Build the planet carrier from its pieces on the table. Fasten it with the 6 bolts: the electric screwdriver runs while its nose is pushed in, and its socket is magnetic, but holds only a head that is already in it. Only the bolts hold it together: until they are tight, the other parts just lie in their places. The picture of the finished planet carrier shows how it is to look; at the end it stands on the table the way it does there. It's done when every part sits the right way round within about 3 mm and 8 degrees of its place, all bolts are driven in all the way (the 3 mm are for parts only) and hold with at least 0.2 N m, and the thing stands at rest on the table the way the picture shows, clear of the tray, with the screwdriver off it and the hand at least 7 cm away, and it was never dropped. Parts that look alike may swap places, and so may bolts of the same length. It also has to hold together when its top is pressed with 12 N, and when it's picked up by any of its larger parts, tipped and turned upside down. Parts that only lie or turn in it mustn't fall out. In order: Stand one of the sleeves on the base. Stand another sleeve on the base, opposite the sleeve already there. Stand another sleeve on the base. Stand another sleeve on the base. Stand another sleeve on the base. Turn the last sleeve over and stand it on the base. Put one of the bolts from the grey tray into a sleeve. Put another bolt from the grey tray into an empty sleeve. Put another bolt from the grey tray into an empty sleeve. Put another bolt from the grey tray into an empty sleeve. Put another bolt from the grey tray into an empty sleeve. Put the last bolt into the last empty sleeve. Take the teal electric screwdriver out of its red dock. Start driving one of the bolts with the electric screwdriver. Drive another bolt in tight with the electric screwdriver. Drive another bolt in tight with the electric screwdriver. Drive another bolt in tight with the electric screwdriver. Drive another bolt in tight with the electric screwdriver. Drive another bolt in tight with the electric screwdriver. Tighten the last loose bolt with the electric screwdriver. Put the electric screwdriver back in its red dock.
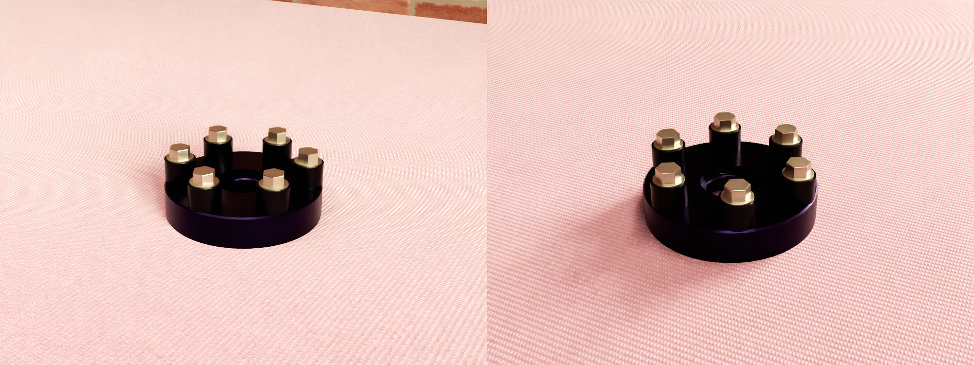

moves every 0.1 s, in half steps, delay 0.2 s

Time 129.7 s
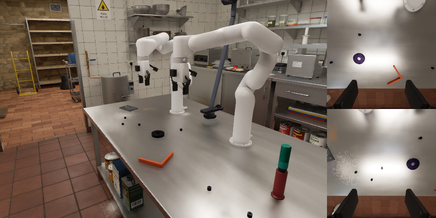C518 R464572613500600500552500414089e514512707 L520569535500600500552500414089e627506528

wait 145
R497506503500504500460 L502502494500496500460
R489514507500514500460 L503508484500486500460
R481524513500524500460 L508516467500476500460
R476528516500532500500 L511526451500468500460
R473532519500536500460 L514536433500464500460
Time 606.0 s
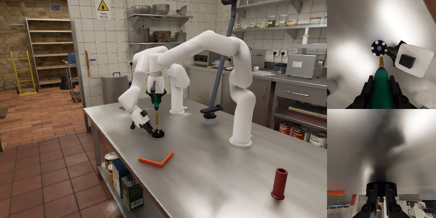C518 R476639568563573476536500593016e485523646 L486592573500600499401500516033e585508538

hold
hold
hold
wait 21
L501500498500506500500
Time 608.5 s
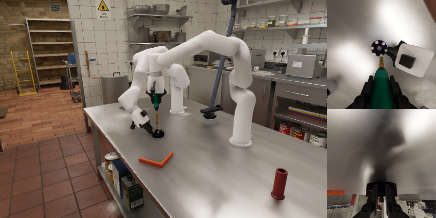C518 R476639568563573476536500593016e485523646 L486592573500600499401500516033e585508538

L499502498500516500500
L499504496500524500500
L501506498500528500500
L501506496500528500500
L501504496500528500500
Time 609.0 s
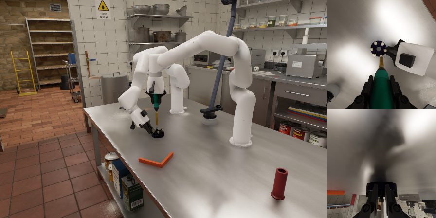C518 R476639568563573476536500593016e485523646 L486593573500600499404500528033e585508538

L499504496500528500500
L501504498500528500500
L500506500500524500500
hold
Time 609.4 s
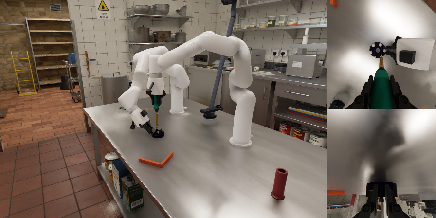C518 R476639568563573476536500593016e485523646 L486594572500600499410500544033e585508538

L500504500
hold
hold
hold
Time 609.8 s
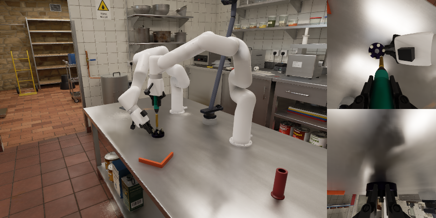C518 R476639568563573476536500593016e485523646 L486596572500600499416500554033e584508538

hold
hold
hold
hold
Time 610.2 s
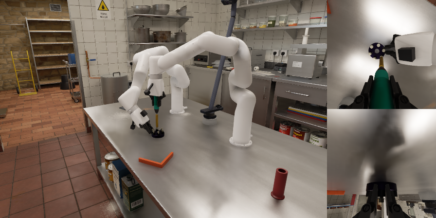C518 R476639568563573476536500593016e485523646 L486596572500600499416500554033e584508538

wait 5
L498500499
L498502499
L500502500
L500502500
L500502500
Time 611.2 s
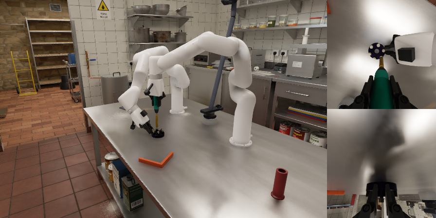C518 R476639568563573476536500593016e485523646 L486596572500600499416500554033e584509538

L500504500
L502506501
hold
hold
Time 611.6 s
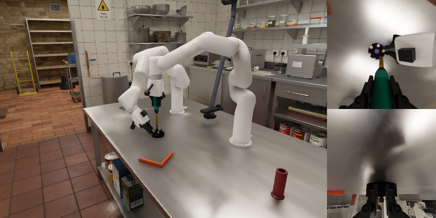C518 R476639568563573476536500593016e485523646 L486597572500600499416500554033e584509538

L500504500
hold
hold
L502504501
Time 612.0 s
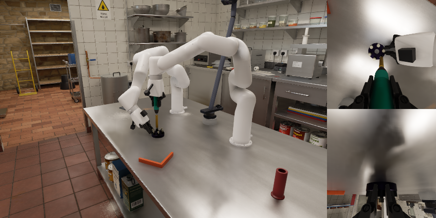C518 R476639568563573476536500593016e485523646 L486597572500600499416501554033e584509538

hold
hold
hold
L500502500
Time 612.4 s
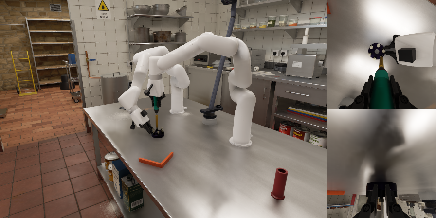C518 R476639568563573476536500593016e485523646 L486597572500600499416501554033e584509538

hold
hold
hold
hold
hold
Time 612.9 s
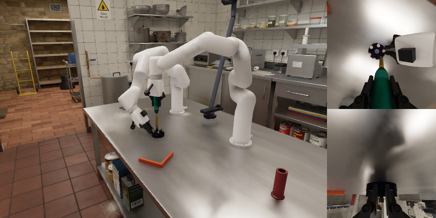C518 R476639568563573476536500593016e485523646 L486597572500600499416501554033e584509538

hold
hold
hold
hold
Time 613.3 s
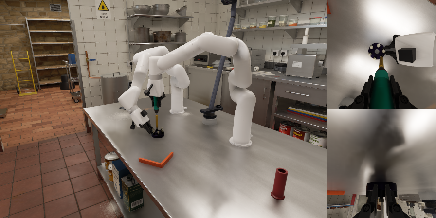C518 R476639568563573476536500593016e485523646 L486597572500600499416501554033e584509538

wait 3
L500500500
L501490502
L501480502
L501472504
L502476507502502501500
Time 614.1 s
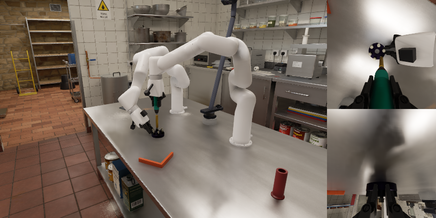C518 R476639568563573476536500593016e485523646 L487597572501600499416501554033e584509538

L505488506502502499500
hold
hold
hold
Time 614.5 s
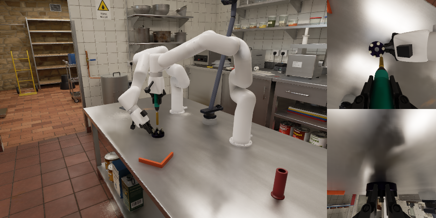C518 R476639568563573476536500593016e485523646 L487592573500600500416500554033e586508538

hold
hold
hold
hold
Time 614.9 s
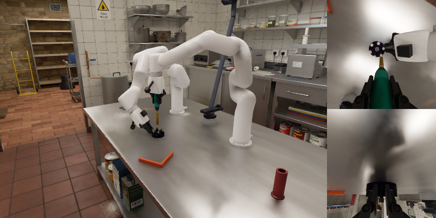C518 R476639568563573476536500593016e485523646 L487592573500600500416500554033e586508538

hold
hold
hold
hold
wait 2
